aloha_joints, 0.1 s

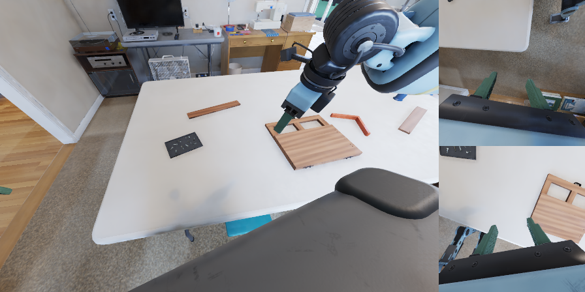R joints 139 72 -89 130 -83 94 34, 415 -310 1003, 21 0 -98, 41 -91 8, 62. L joints 149 71 -100 130 98 -91 125, 415 311 1004, 21 0 -98, -89 40 -19, 62. Torso joints 365. Base. Head -22 50. Camera 200 -28 1262, 60 -24 -77, -38 -93 0
[2.604, 1.240, -1.741, 2.268, 1.719, -1.595, 2.176, 0.56, 2.432, 1.249, -1.550, 2.271, -1.447, 1.648, 0.601, 0.56, 0.365, 0.000, 0.000, 0.000, -0.387, 0.873]

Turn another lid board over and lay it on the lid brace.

[2.603, 1.240, -1.742, 2.266, 1.718, -1.595, 2.174, 0.56, 2.431, 1.247, -1.551, 2.269, -1.448, 1.648, 0.601, 0.56, 0.365, 0.005, 0.001, -0.056, -0.387, 0.873]
